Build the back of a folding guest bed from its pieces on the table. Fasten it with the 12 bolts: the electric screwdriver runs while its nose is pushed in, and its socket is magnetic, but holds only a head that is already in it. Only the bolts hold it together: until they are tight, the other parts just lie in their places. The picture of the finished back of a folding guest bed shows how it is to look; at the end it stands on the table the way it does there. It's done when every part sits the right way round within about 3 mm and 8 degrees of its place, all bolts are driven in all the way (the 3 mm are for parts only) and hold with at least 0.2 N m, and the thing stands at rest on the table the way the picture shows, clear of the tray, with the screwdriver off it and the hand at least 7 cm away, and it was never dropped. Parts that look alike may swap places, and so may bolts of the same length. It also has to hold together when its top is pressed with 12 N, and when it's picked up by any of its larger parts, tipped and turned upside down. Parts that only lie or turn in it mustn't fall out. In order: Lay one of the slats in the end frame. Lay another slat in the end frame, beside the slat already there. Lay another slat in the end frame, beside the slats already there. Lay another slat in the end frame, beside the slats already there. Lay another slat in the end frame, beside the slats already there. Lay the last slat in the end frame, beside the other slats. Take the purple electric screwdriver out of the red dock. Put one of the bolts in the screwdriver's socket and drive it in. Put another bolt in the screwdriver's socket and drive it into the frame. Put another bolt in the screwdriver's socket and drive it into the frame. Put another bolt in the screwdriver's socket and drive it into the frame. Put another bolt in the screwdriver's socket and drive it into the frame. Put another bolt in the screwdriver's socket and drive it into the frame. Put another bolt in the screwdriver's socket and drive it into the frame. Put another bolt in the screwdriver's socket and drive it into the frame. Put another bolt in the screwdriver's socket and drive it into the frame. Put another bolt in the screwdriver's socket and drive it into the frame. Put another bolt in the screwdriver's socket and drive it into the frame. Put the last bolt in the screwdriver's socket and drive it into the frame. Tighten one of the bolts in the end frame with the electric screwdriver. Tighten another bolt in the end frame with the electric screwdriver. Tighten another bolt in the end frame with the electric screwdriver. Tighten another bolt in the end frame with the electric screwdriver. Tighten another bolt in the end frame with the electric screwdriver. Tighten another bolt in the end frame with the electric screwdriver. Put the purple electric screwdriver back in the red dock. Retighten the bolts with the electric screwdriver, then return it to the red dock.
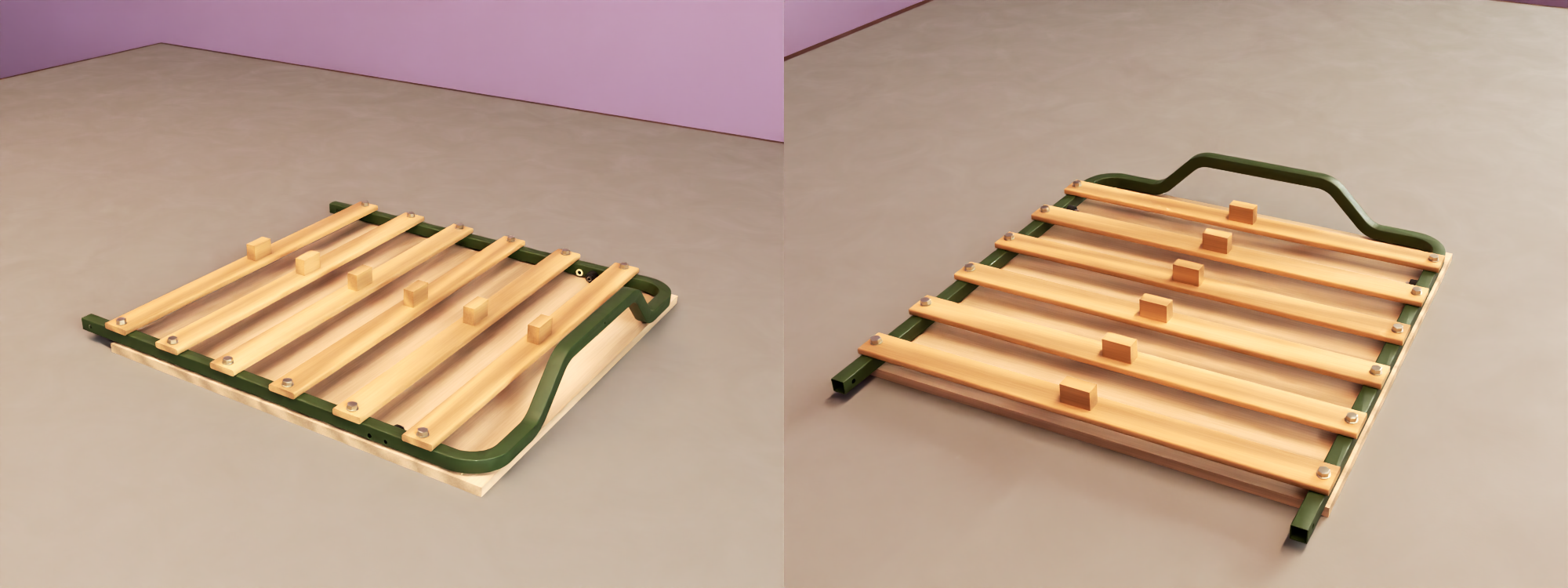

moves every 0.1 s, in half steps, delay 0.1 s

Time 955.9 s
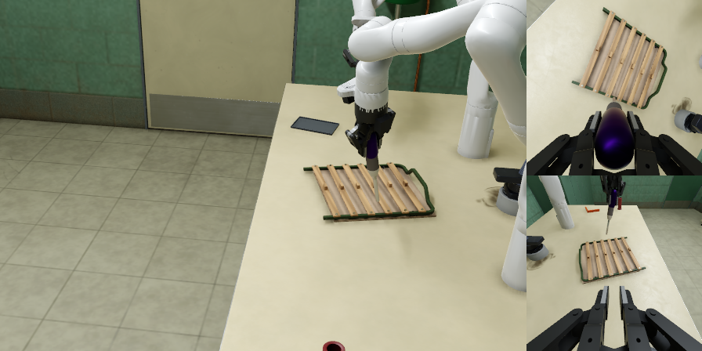C528 R572651710492556417401501510015e645562771 L564655593513593535582470549036e597555506

L568500529484502524500
L551508523490502519500
L527520511495500511500
L513522507496500504500
L504514502
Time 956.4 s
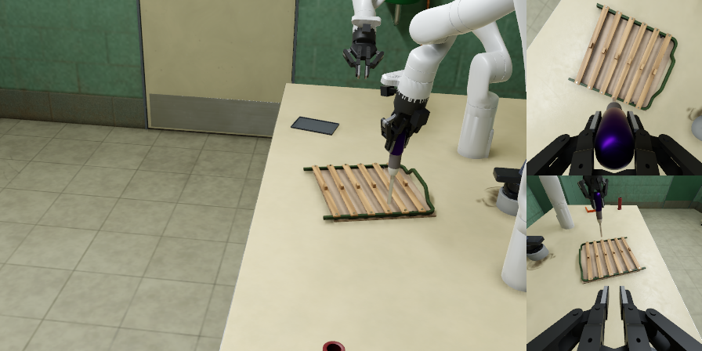C528 R572651710492556417401501510015e645562771 L582657601490597521586497551036e618541523

hold
L500500500
hold
hold
hold
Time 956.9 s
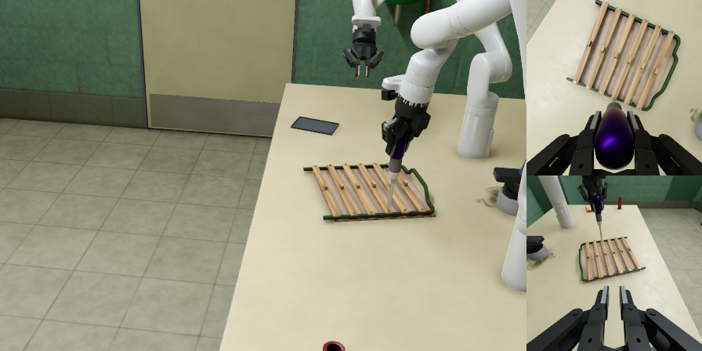C528 R572651710492556417401501510015e645562771 L582659601490597520586498551036e616541524

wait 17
L500500498
L500504496
L500506498
L500506500
L500504502
L500504500
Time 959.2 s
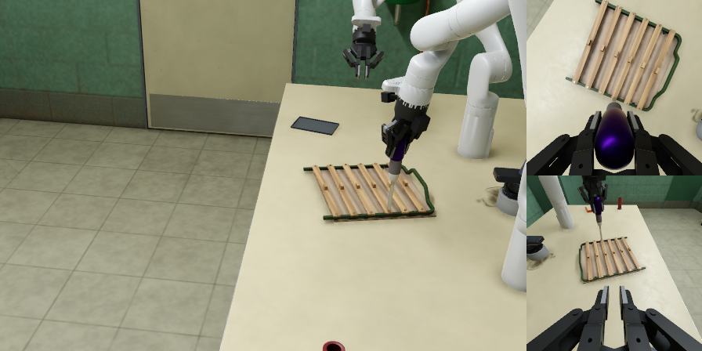C528 R572651710492556417401501510015e645562771 L582661601490597520586498551036e616541524

hold
L500500500
L500500500
L502502500
L502504500
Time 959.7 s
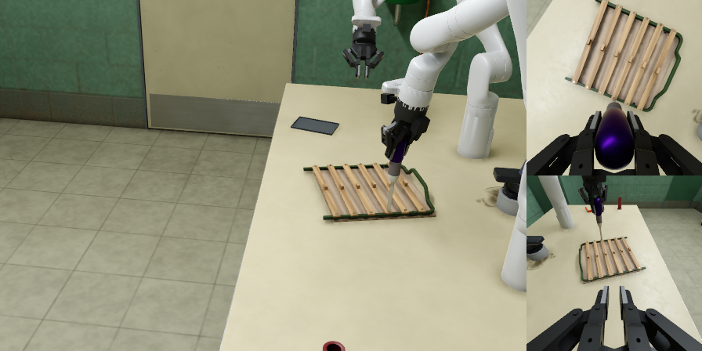C528 R572651710492556417401501510015e645562771 L582662601490597520586498551036e615541525

hold
L502508498
L502510498
L502510498
L502508500
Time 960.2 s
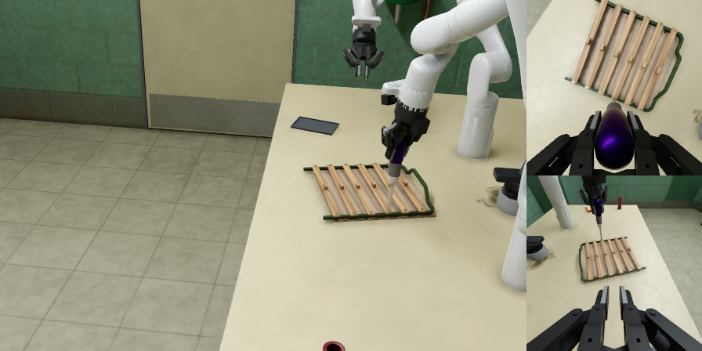C528 R572651710492556417401501510015e645562771 L582662601490597520586498551036e615541525

L502510498
L502512498
hold
hold
hold
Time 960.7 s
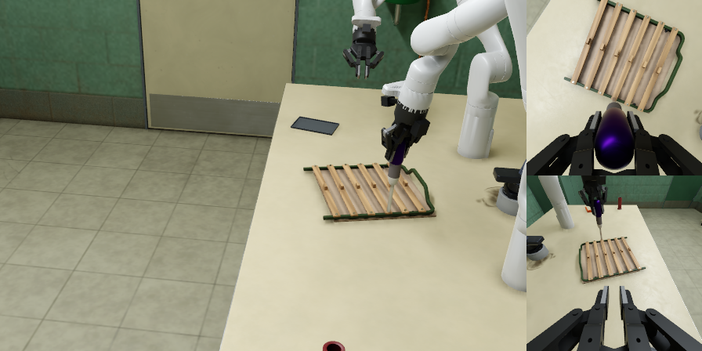C528 R572651710492556417401501510015e645562771 L582663601490597520586498551036e614541526

hold
hold
hold
L502508498
hold
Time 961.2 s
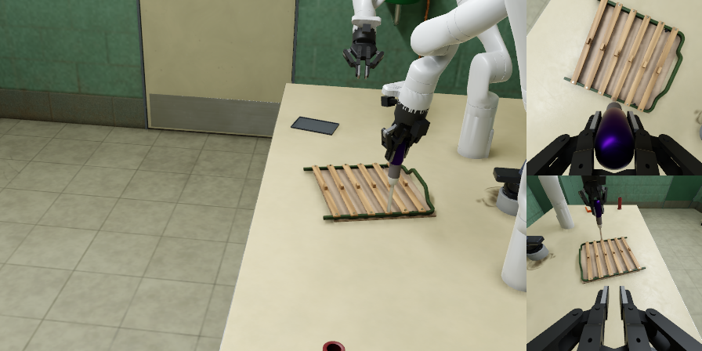C528 R572651710492556417401501510015e645562771 L582663601490597520586498551036e615541526

L502510498
hold
hold
hold
hold
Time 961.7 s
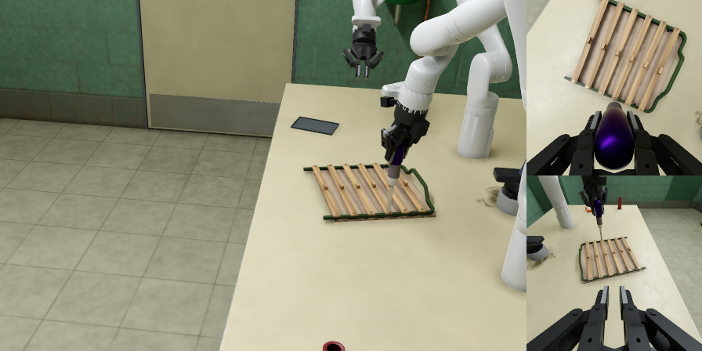C528 R572651710492556417401501510015e645562771 L582664601490598519585499552036e614541526

hold
hold
hold
hold
hold
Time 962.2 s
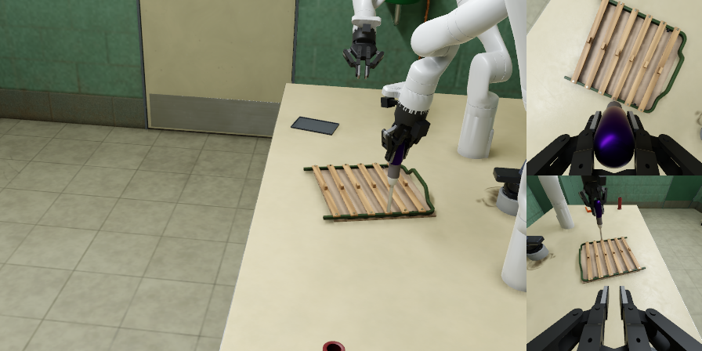C528 R572651710492556417401501510015e645562771 L582664601489597520585499553036e615541526

L502508498
hold
L502502500
L500498502
L500496502
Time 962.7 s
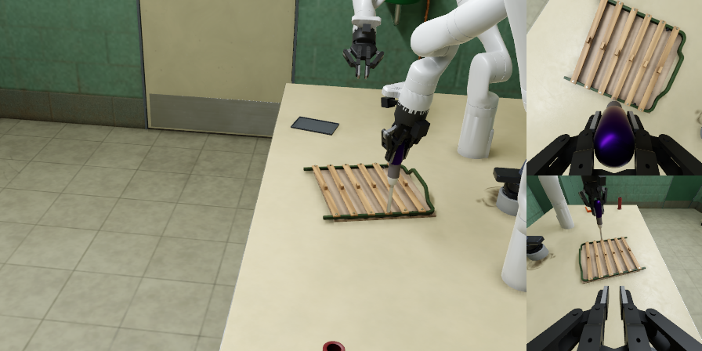C528 R572651710492556417401501510015e645562771 L582664601490598520586499552037e614541526

L498496502
hold
L498496502
hold
hold
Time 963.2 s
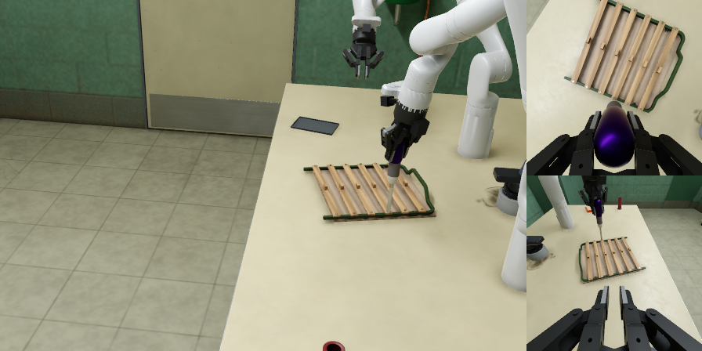C528 R572651710492556417401501510015e645562771 L582663601490598520586498551037e614542526

hold
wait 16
L500498500
L496498496504500498500
L487500491507500491500
L470502481514500480500
